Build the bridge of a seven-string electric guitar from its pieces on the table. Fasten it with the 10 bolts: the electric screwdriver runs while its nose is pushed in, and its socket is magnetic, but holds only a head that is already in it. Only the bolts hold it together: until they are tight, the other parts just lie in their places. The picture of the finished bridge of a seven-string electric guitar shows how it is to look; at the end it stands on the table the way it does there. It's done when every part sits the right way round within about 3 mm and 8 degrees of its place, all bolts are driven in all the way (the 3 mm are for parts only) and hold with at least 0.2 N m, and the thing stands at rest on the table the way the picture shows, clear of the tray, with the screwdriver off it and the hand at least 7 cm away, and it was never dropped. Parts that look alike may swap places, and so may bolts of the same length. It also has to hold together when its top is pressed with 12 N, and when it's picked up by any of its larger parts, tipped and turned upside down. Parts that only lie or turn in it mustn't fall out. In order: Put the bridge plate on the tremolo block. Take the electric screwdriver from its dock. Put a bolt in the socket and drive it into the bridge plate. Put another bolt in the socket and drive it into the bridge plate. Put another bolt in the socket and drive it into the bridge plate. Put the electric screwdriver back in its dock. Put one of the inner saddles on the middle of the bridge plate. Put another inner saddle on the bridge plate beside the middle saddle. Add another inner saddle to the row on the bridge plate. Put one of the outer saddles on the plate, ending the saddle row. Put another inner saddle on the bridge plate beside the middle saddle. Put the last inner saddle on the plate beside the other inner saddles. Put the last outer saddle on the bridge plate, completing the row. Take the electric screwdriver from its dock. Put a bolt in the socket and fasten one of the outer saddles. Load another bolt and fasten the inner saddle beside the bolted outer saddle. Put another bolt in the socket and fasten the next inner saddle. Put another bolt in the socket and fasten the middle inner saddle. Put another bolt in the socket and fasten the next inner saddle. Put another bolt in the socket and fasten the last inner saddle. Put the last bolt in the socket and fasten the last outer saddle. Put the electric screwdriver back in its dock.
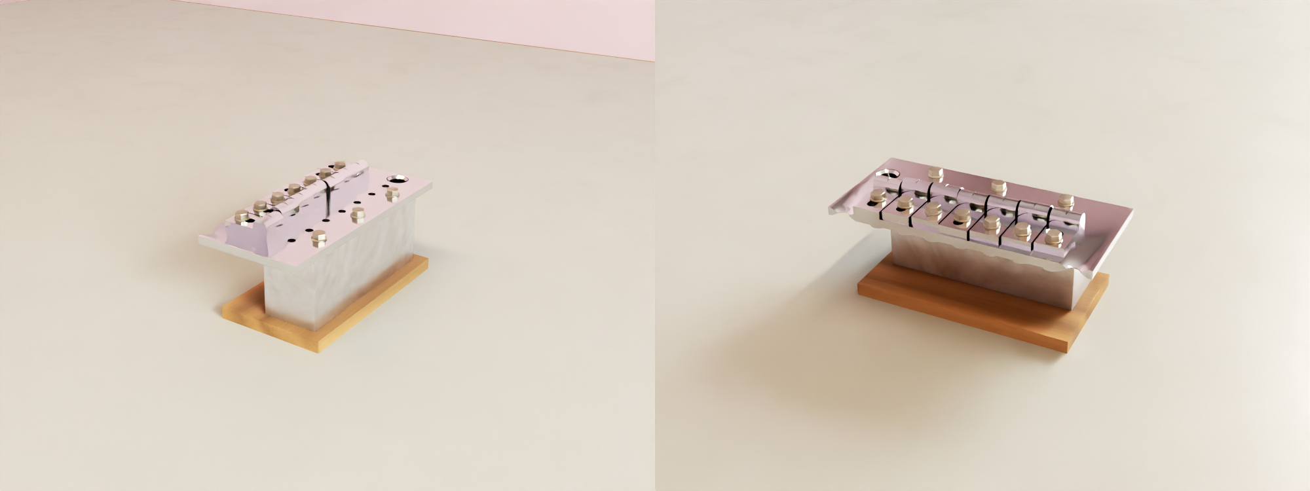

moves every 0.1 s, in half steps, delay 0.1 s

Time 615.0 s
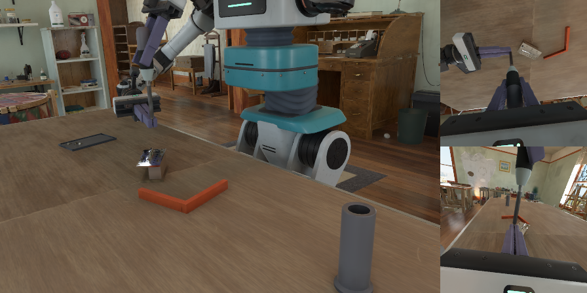C518 R457561478543517411410501457002e446530608 L453523475460587471558499418034e516469429

L503508501
L501508502
hold
hold
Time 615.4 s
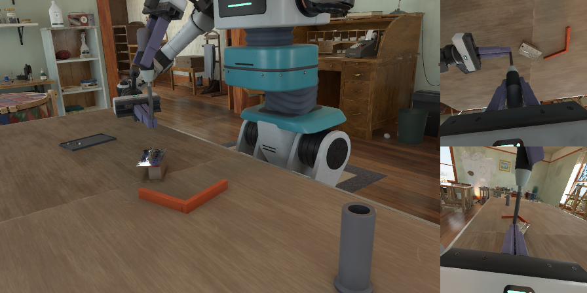C518 R457561478543517411410501457002e446530608 L453523475459587471558499418034e515469429

hold
hold
L500504500
L500500500
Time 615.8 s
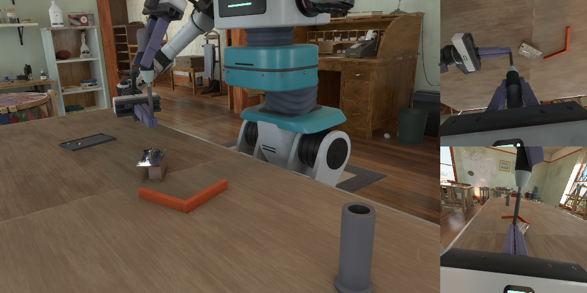C518 R457561478543517411410501457001e446530608 L453523475460587471558499418034e515469429

L500498500e503492501
L500498500
hold
hold
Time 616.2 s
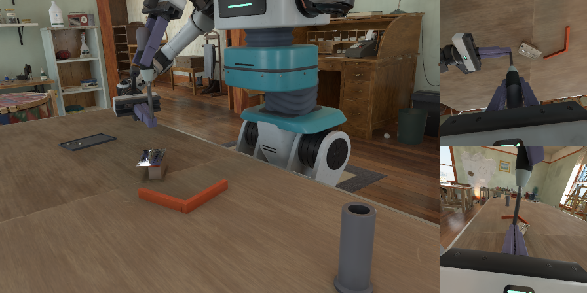C518 R457560478543517411410501457001e446530608 L452523475460587471558499418034e516468429

hold
hold
hold
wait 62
R500500500499500498514
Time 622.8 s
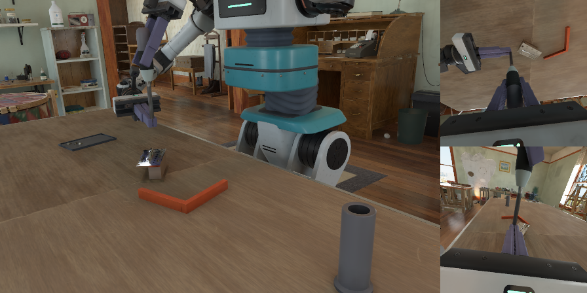C518 R457560478543517411410501457001e446531608 L452523475460587471558499418034e516468429

R500500500499500498512
hold
hold
hold
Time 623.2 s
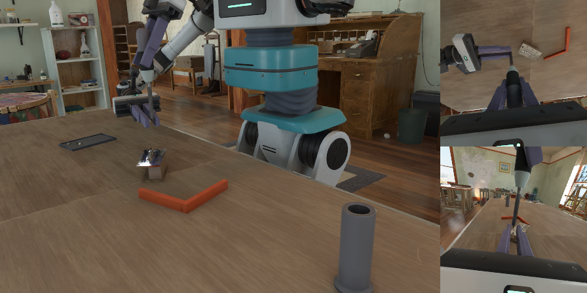C518 R457560478543516411410501457013e446531608 L453523475460587471558499418034e516468429

hold
hold
R499500503
R497498507 L501496502
R491496516503500501504 L500492500
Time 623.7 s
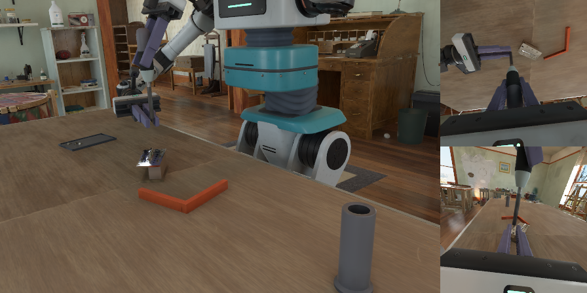C518 R456560479543516411410502457013e446531609 L453523475460587471558499418034e516468429

R486496522506502498503 L499488498
R477498527513504491500 L497488488499500498500
R466498532523506487504 L494494477499500496500
R451500538535510481500 L489500462501500494500
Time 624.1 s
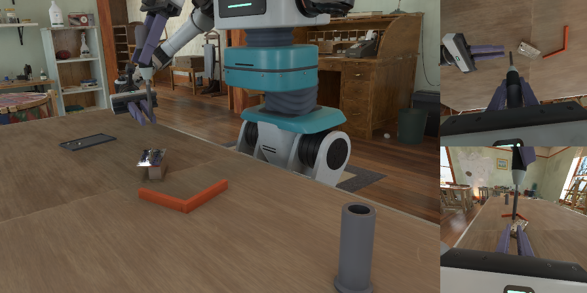C518 R451560484541523412409511460017e444524613 L452521473462588471558498418034e517467428

R440504540547516473500 L483506446500500493500
R433508540555522467503 L478518432499500488500
R428510539560528464504 L474530423500500486500
R422510541563536465500 L478536428499500488500
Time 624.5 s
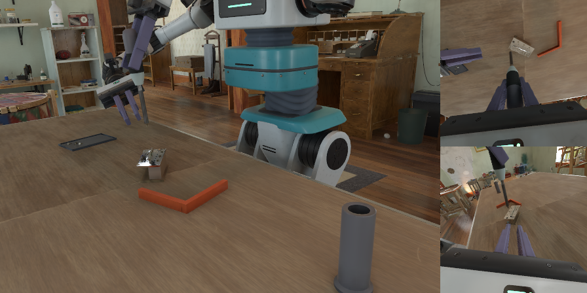C518 R437561493536548420411543486021e437509615 L447526458469591471557493418034e520471424

R419512545564540466500e474440484 L484538441499500491500
R419512545564544469500 L489532459500500493500
R422512541561548473500 L494528473498500494500
R425514539560554478500 L497520485
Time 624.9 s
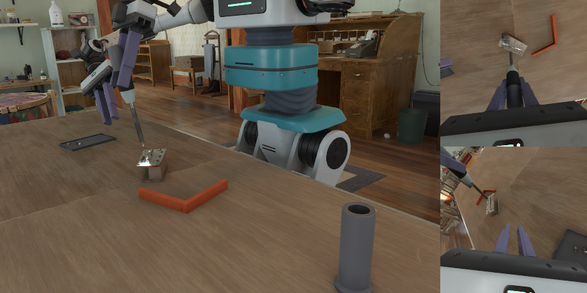C518 R419563502527574439428558538021e432498610 L444534448475592471557489418034e521475422

R426512540558558482504 L499512498500500500500
R426512540554560487500 L501504502
R428514539552562491500
R433524536550564495500
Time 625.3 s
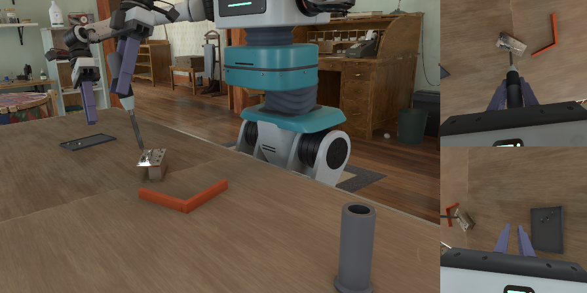C518 R403566511514592465462538584021e427492601 L444535448475592471557489418034e521476422

R438536533546566500504
R447542529539560505497
R455542523533552506500
R466540518526540506500
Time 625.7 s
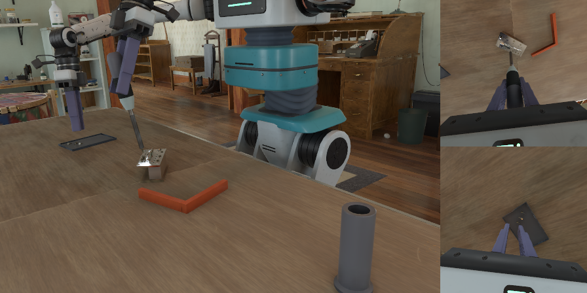C518 R392573516504599488500512599025e425491591 L444535448475592471557489418034e521476422

R480536513519528507500
R490526510511516505500
R496516505504508502500
R499508503
